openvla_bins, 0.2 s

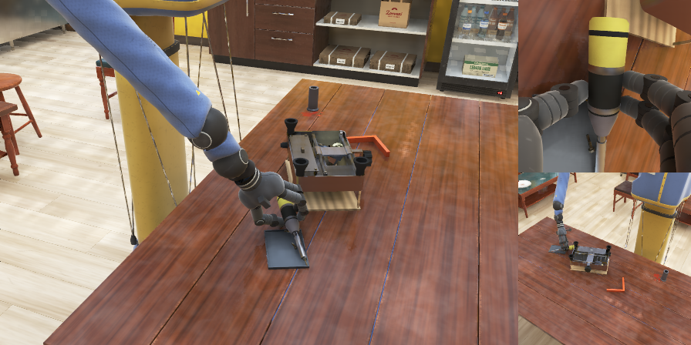R 74 109 1269, 52 51 69, 83 -51 -25, 31, tips 0 -27 177, 15 26 178, -15 26 178. Base. Camera 757, 1 -87 -48

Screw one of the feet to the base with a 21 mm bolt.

128 128 128 124 118 139 26 128 128 128 128 128 128 128 128 128 128 128 128
